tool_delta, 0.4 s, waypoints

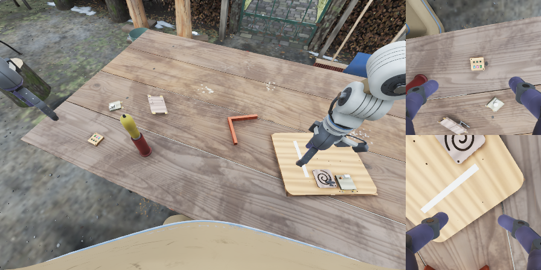R 324 489 245, 0 100 0, -64 0 -77, 61, tips 0 -39 146, 0 39 147. L -452 361 320, 0 100 -1, -87 1 49, 88, tips 0 52 146, 0 -52 147. Base. Head 0 57. Camera 605, 0 84 54, 100 0 0

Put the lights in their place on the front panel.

R500500500500500500501t500500499i500500500 L496510653500500501501t500500500i500500500
